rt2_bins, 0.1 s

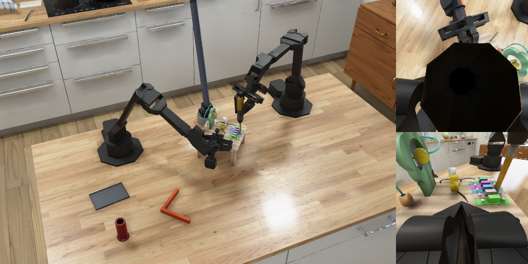R 267 -44 108, -67 63 -39, 68 73 2, 0. L 280 37 229, 15 -44 -89, -94 -33 1, 28. Camera 1589 -671 1310, -73 28 -63, 37 93 -1

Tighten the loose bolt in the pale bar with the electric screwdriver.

0 128 128 128 128 128 128 255 129 127 128 130 129 128 168
